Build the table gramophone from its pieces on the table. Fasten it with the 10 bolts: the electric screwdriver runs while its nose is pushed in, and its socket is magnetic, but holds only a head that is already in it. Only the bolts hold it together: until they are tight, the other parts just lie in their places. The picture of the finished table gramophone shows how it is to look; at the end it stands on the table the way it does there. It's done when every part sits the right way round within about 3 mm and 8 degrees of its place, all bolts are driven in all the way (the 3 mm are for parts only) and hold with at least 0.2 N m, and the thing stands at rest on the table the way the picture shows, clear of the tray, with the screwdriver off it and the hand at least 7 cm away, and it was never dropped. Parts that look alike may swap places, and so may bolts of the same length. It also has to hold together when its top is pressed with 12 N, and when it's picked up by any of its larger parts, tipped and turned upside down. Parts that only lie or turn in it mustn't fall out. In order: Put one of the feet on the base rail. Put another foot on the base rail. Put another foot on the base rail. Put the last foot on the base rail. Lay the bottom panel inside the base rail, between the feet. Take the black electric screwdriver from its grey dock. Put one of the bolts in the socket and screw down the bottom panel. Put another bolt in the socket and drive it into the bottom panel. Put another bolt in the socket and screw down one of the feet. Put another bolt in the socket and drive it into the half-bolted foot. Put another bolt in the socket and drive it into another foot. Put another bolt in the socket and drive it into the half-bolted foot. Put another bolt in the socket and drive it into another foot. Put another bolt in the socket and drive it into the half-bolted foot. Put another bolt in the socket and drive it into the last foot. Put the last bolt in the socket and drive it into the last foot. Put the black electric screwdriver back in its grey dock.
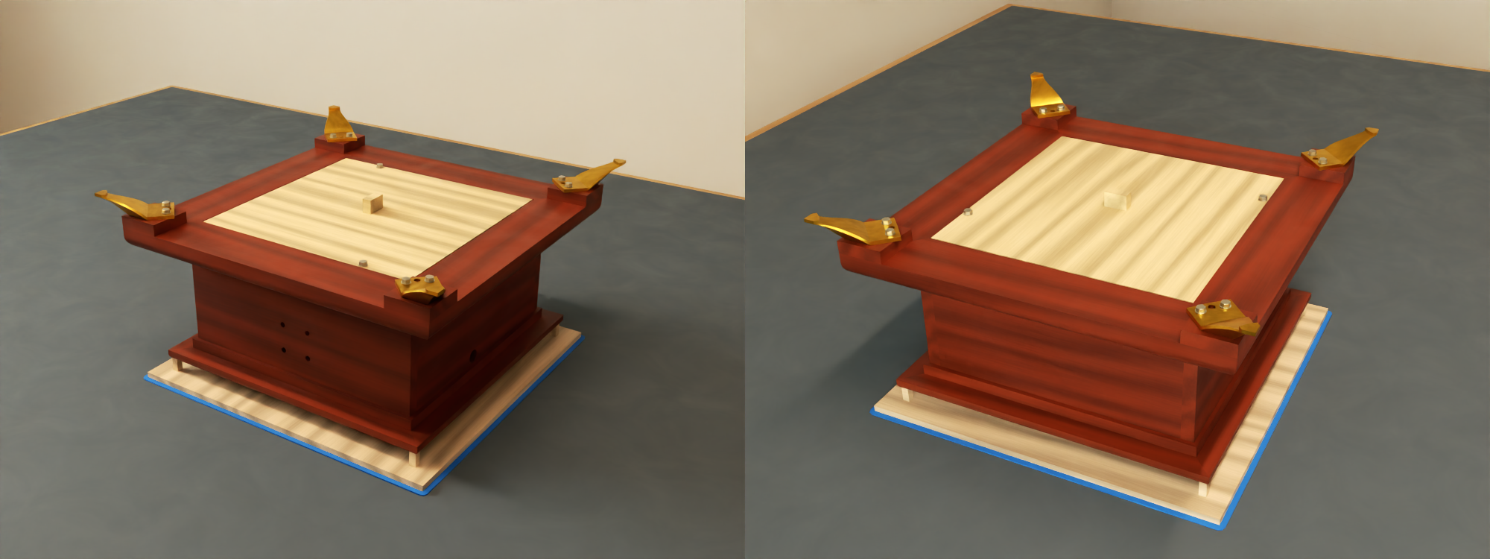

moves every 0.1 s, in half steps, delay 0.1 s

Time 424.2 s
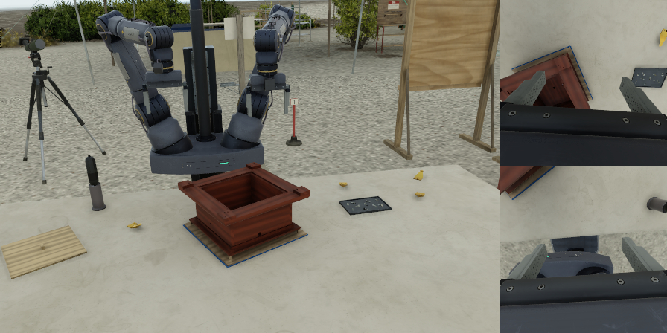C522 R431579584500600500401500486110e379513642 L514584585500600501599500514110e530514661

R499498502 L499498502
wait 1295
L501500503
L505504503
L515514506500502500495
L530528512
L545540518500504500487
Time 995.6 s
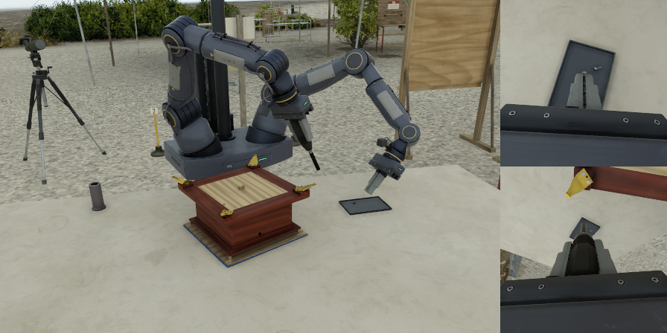C522 R540592534542589517432518571031e452519565 L595649565440576475461500592002e595551627

R561554546504500484500
R563556547506500485500
R563554547506500485500
R563554547506500485500
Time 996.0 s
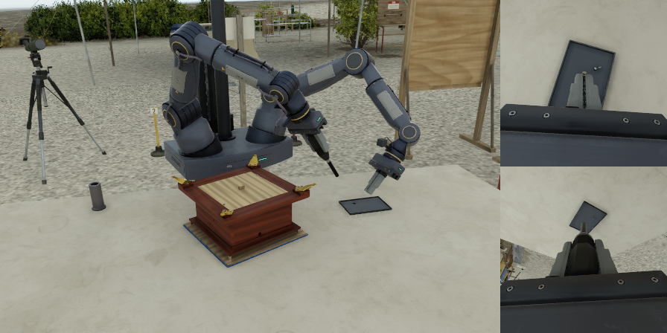C522 R554604544551583521435522572031e459524561 L595649565440576475461500592002e595551627

R563552547506500485500
R559552542505500487500
R553546537504500489500
R539540529503500490500
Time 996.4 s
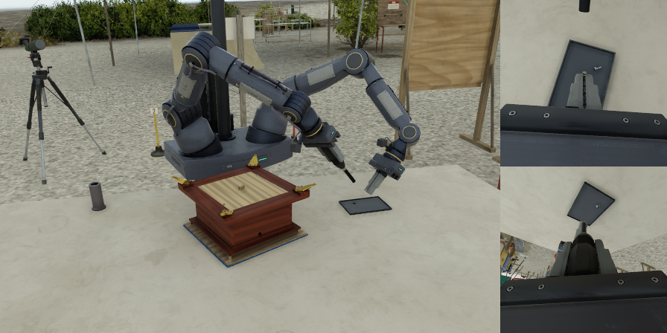C522 R567615553558578524437525573031e468531557 L595649565440576475461500592002e595551627

R527528518502500492500
R511514509
R505506503
hold
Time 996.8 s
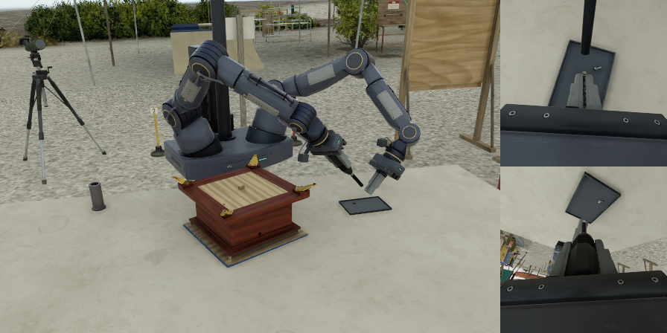C522 R572620555561575525437526573031e471535556 L595649565440576475461500592002e595551627

R497498501
hold
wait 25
R497498501
R501500503
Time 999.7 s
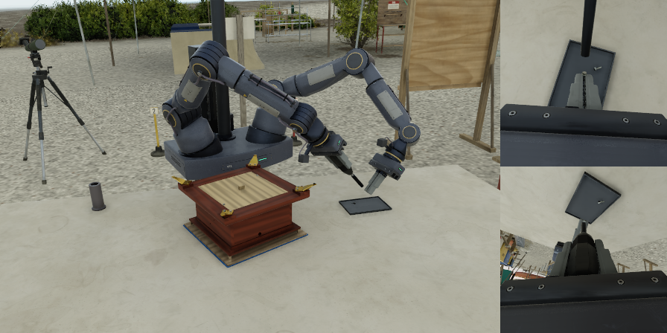C522 R572620555561575525437526573031e471535556 L595649565440576475461500592002e595551627

R504504505
R508508507
R509510508
R508510507
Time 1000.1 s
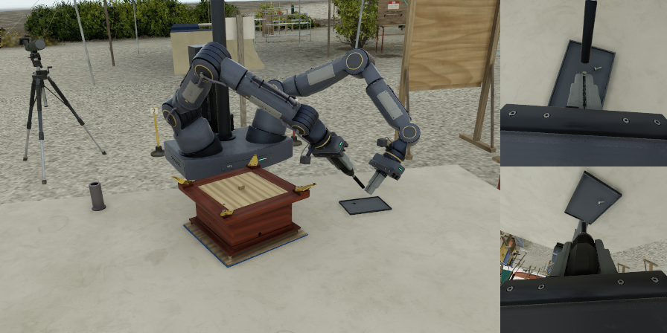C522 R574623556561575525437526573031e473537556 L595649565440576475461500592002e595551627

R506506506
R501502503 L497496501
R499500502
hold
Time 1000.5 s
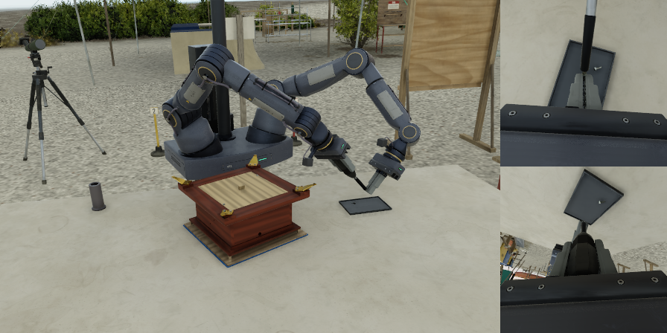C522 R575624557561575525437526573031e474538556 L595649565440576475461500592002e595551627

R499498502
R499498502
R499500502
R499500502
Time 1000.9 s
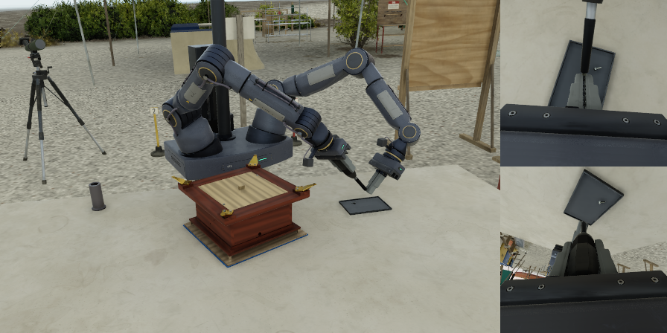C522 R575625557561575525437526573031e475538556 L595649565440576475461500592002e595551627

hold
hold
R499498502504506500500
R500498500513516505500
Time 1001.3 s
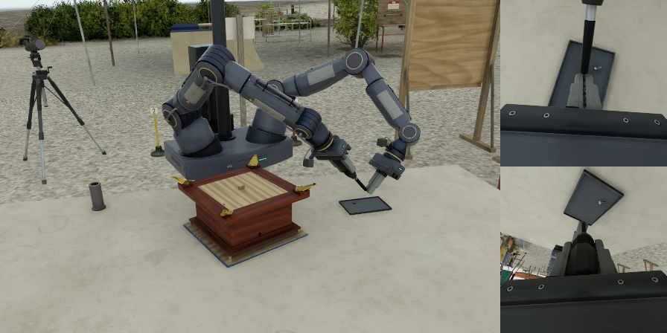C522 R576625557561575525439525575031e475538556 L595649565440576475461500592002e595551627

R498498499526534510500
R497498501543554517500e511494513
R496498502553568523500
R496500502559576526500
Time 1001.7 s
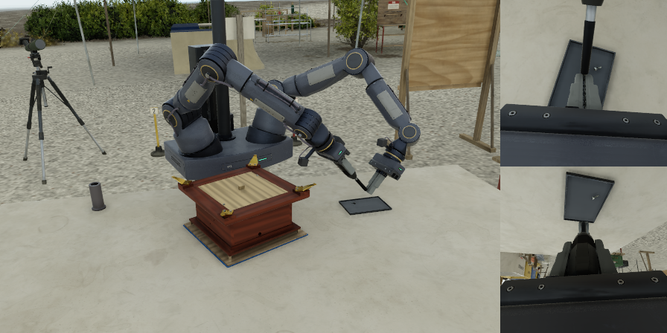C522 R576625557561575525468493595031e477537559 L595649565440576475461500592002e595551627

R497498505555572524500
R498498503553570523500
R501496503546558519500
R500498500530536512500
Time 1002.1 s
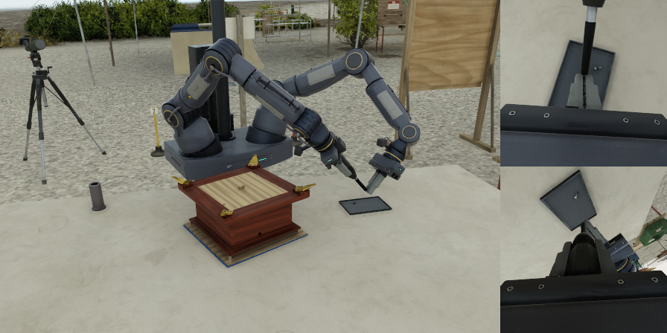C522 R576625558561575525519456588031e481534564 L595649565440576475461500592001e595551627

R500498500503506502500
R498498499476472489500
R498498499456446480500
R498498499447432477500
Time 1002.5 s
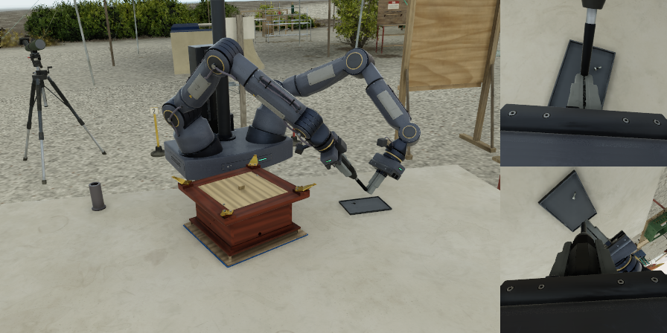C522 R576625558561575525503466594031e480535563 L595649565440576475461500592002e595551627

R499496502440428475500e485518471
R499496502439426474500
R497498501445430476500
R498498499455442479500
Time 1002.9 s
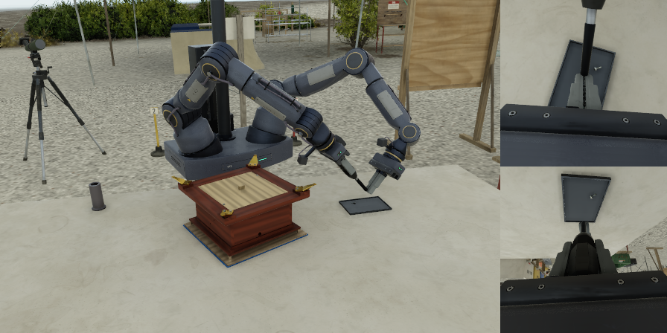C522 R576625558560576525451511587031e477538557 L595649565440576475461500592001e595551627

R499498502468460484500
R499496502484480491500
hold
L497498501
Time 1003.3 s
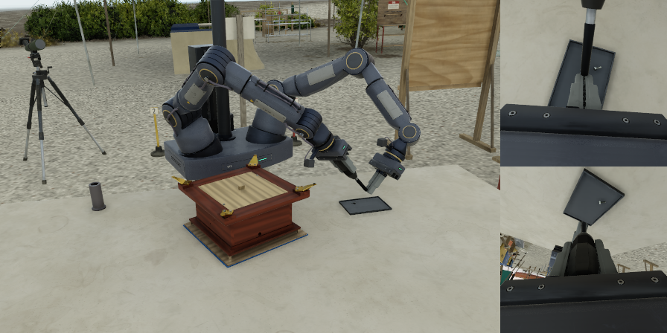C522 R576625557561575525437526573031e475539555 L596649565440576475461500592001e595551627

hold
hold
hold
hold
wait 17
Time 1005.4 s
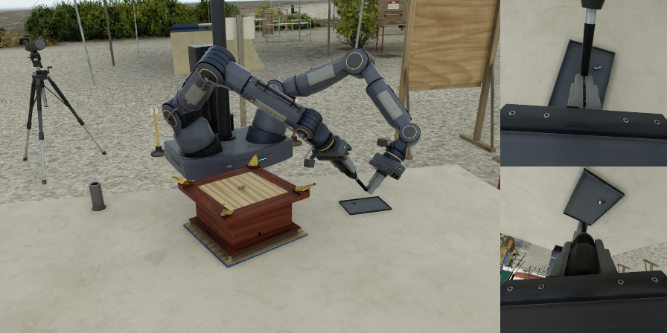C522 R576625557561576525437526573031e475539555 L596649565440576475461500592001e595551627

hold
L497498501500500500514
L496500500500500500508
hold
hold
L497498501
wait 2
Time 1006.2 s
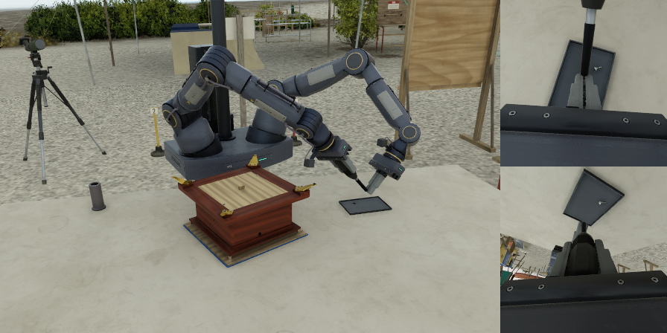C522 R576625557560576525437526573031e476539556 L595649565440576475461500592001e595551627

hold
hold
R496496500
R494494499
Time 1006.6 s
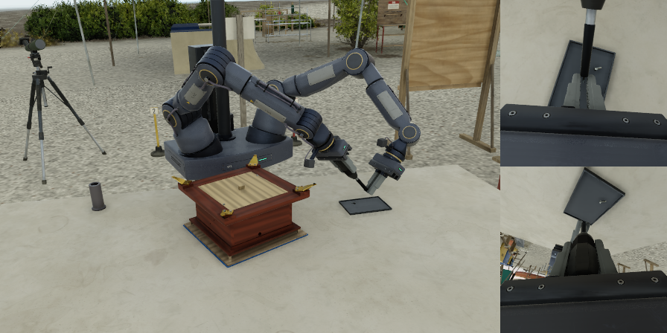C522 R576625557561575525438526574031e475539555 L595649565440576475461500592008e595551627

R486486497
R475476495499500502500
R458464492498500503500 L497498501498502499500
R442454493497500505500 L496498502496506495500
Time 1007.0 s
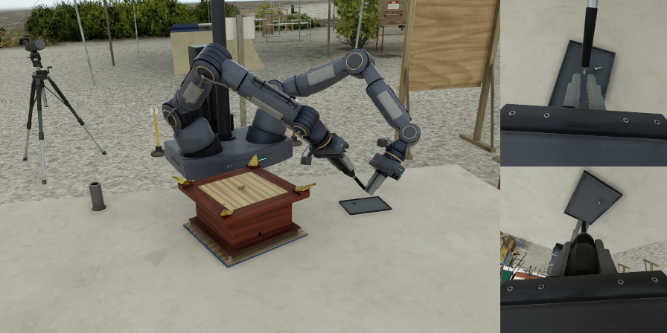C522 R572621556560576524437526573031e471535556 L595649565440576475462500592008e595551627

R431448488495500509500 L495498502489516491500e503502506
R425450490496500511500 L492498502481530485500
R421448490495498513500 L493500505472546477500
R415448491495498513500 L491502504463558472500
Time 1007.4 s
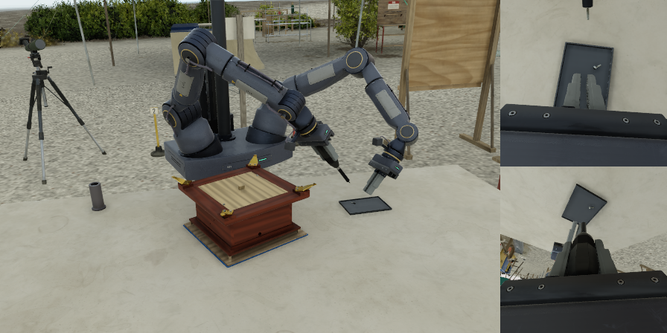C522 R556611554554581522435524572031e460524562 L594649565443579477483516597008e596550629

R415448491495500513500 L489502503461566471500
R415450491495500513500 L491502504462570469500
R415450491495500513500 L492500502464570470500
R413452492495500513500 L491500504466572471500
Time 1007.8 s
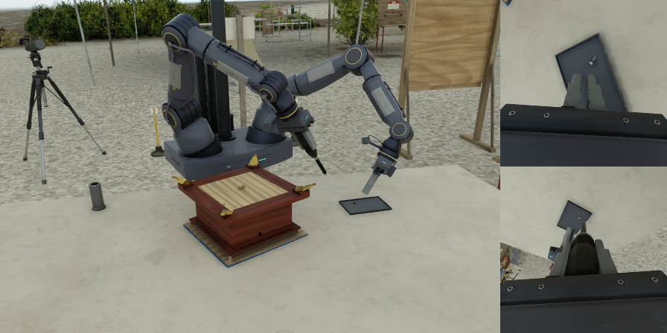C522 R539600552546587518433520572031e448515570 L593650566450585480536541584008e596548631

R416454494495500513500 L489500503467572472500
R415454491495500513500 L489502503467574472500
R416456494495500513500 L491502504469574473500
R417458492495500513500 L490502506473574475500
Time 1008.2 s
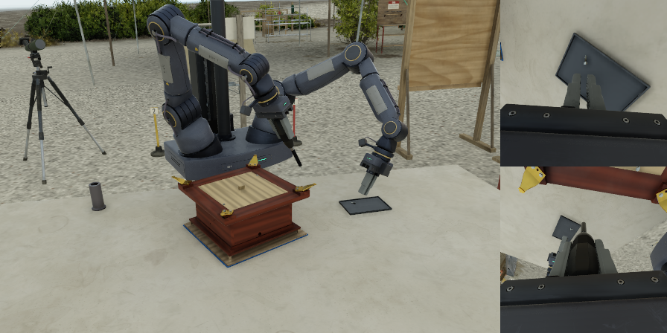C522 R521591550538591515432517571031e436509578 L591651566458590484580544540008e596547633

R417462492495500513500 L491502504473574475500
R415468491494498515500 L491502504474578476500
R415478491495498513500 L491502504477576476500
R413486487495500513500 L490502506479580477503e504502505
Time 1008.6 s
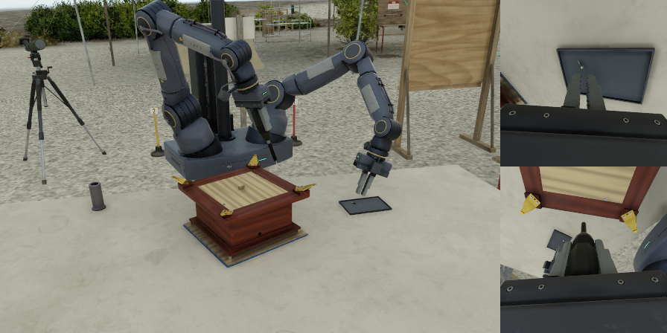C522 R504585548529595511430513570031e427507586 L589652567467594488594531482008e596546634

R412492489495500513500 L490500506481580477503
R411494491494500515500 L493502505482580478503
R409496490494500515500 L490504506484580479497
R411496491495500513500 L490502506486580480500
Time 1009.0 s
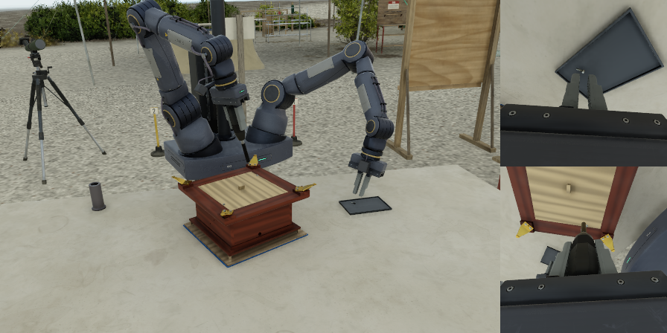C522 R485584546519598507429509570031e419505593 L587652568476597492569511429011e596546634

R411498491495500513500 L491500504488580481500
R411496491495500513500 L491500504489582482500
R411496491495500513500 L488502505493582484500
R411494491495500513500 L491502504493582484500
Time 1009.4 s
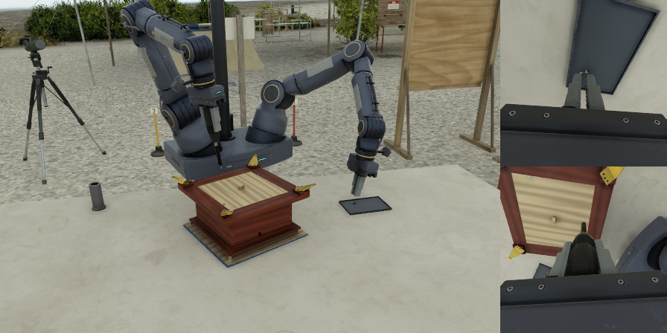C522 R467583543510599503428505569031e413505600 L585653569485599496518498402007e596547633

R415498491495500513500 L491502504494584485500
R431504493496500511500 L491502504497582485500
R448508494498500508500 L491504504499580486503
R468510496497500505500 L494506503500570488503e502512492
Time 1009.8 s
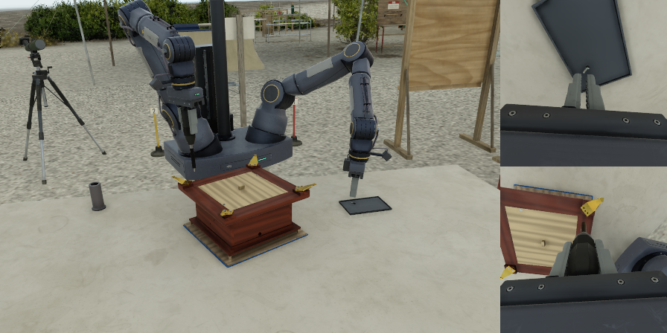C522 R452585541502600500428501569031e410506604 L583654570494600499457497410007e595547631

R484508500 L494508503502554492503
R493504501 L495510504502536497503
R497500501 L496508502499522497503
L499506502
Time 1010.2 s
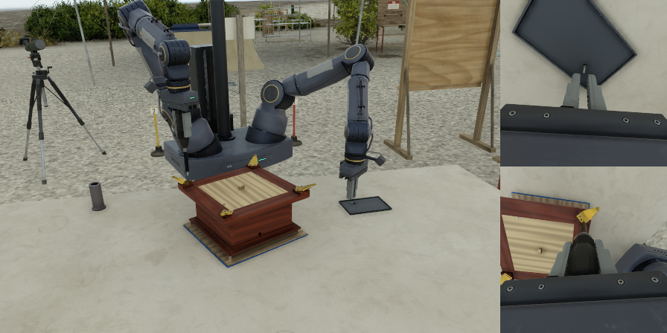C522 R449586541501600499428501569031e410506605 L582656570498600501432499427010e596549630

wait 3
L499500502500500500497
hold
hold
L499498502500500500504
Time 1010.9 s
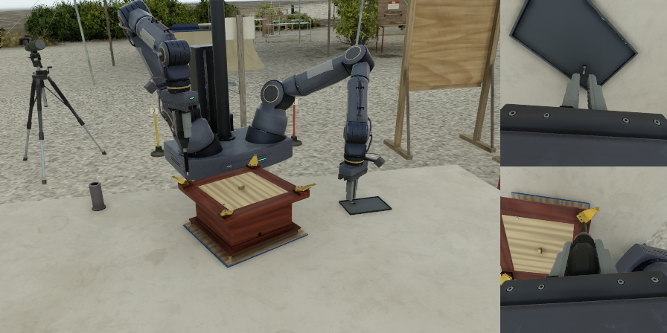C522 R450586541501600499428501569031e410506605 L582657570498600501431499427011e596550630

hold
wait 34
R499498502
R500504504 L502502501
R500510504 L502508501
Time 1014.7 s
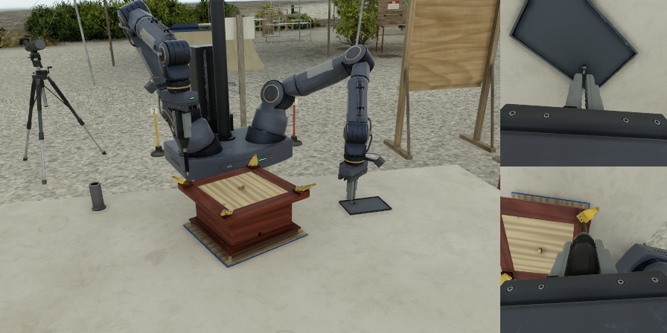C522 R450586541501600499428501569031e410506605 L582656570498600501431499427005e596550630

R500516504 L502512501
R500518504 L500514500
R500510504 L501510498
R501502503 L501506498
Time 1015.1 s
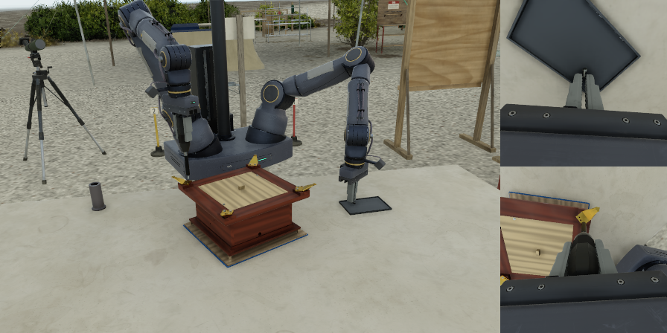C522 R450590542500600500428501569031e410506604 L583659570498600501431500427005e596552629

R501500503 L503504499
R499500502 L500504500
R499502502 L500502500
L500500500500500500497
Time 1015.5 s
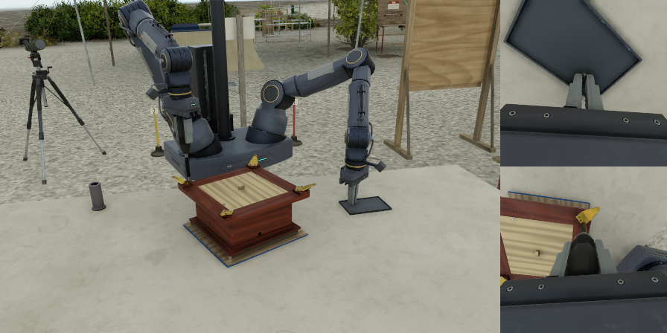C522 R450591542501600499428501569031e410506604 L583661569498600501431500427005e596553628

R499500502
R499500502
hold
hold
